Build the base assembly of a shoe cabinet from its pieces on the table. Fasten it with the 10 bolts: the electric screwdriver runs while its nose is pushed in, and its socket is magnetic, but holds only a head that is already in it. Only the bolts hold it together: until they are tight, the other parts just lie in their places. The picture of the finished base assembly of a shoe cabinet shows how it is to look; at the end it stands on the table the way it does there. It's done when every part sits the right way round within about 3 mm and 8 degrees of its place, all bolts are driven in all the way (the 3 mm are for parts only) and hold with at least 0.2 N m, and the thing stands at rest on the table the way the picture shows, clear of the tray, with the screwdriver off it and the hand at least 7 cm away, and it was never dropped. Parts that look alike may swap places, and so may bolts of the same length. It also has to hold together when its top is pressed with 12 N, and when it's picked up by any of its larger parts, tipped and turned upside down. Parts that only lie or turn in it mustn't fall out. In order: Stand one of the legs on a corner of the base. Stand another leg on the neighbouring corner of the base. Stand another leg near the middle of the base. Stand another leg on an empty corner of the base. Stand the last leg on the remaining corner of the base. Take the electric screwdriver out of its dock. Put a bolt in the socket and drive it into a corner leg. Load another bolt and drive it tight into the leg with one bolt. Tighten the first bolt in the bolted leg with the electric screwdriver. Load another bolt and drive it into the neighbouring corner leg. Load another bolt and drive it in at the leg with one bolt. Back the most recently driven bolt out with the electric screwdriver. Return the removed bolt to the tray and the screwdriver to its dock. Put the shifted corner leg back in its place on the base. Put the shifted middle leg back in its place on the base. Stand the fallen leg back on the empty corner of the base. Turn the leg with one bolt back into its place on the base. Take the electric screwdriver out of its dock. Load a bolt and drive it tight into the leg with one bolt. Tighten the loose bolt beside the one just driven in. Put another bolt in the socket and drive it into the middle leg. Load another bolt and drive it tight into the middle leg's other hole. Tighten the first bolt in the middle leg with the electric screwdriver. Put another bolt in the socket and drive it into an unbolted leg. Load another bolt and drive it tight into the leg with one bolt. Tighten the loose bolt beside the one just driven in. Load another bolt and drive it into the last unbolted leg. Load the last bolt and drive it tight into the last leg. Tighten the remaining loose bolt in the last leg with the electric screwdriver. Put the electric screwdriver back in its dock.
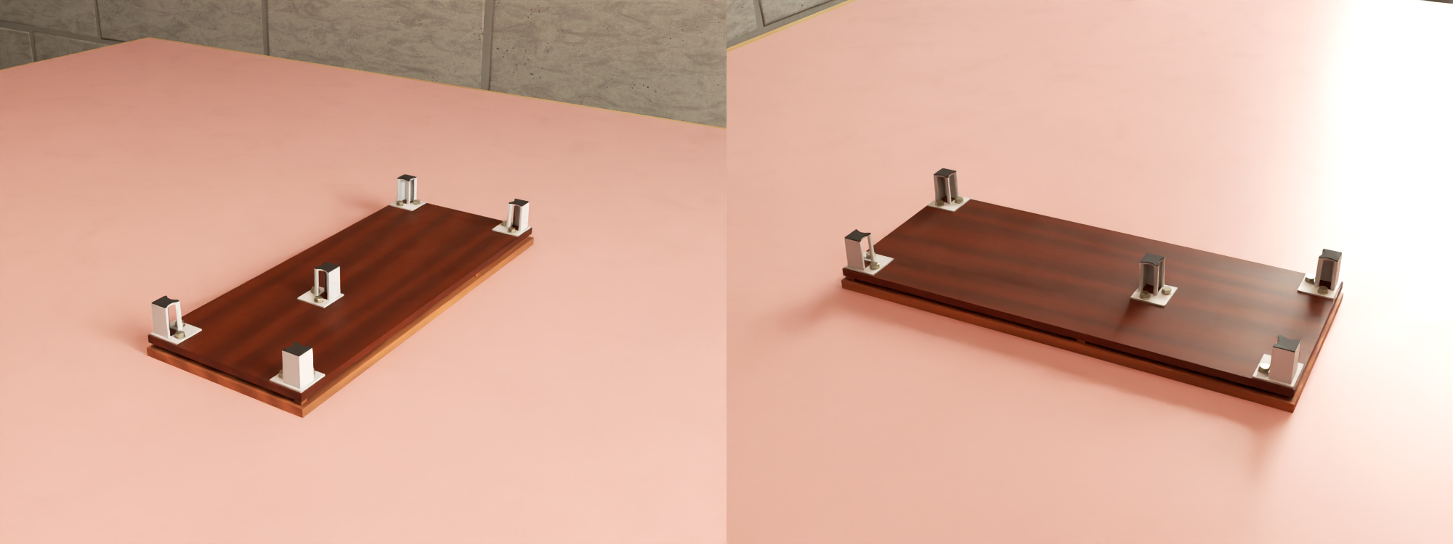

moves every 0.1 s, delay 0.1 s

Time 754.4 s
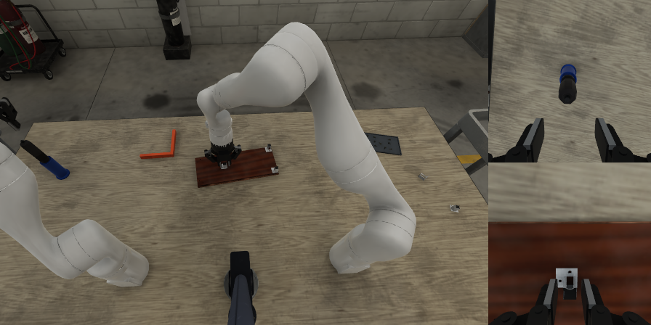C557 R480687375499600499598501519024e514552330 L324629369501600500596499528051e381532318

R518484499
R531488498500501500500
R542492498500501500497
R550497497500502500500
R552498498500502500500
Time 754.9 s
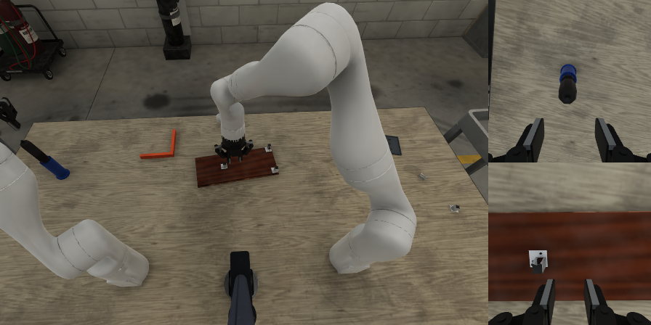C557 R492679374499600500598501518029e524544328 L324629369501600500596499528051e381532318

R555498497
R556497497500501500500
R556498497500502500500e527488499
R555498498500502499500
R555498497500502499500
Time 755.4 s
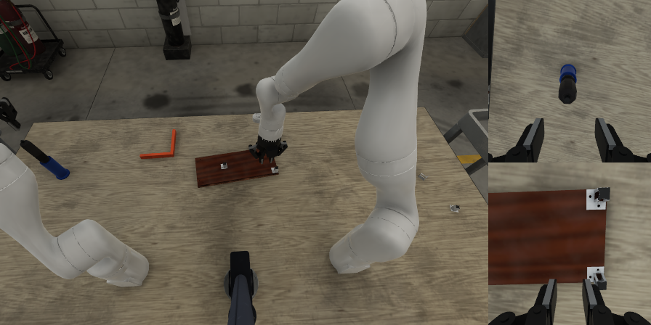C557 R521678373499600500599501515026e540535328 L324629369501600500596499528051e381532318

R554496496500502500500
R553497495
R553498495500502499500
R554499496
R555499497499502500500
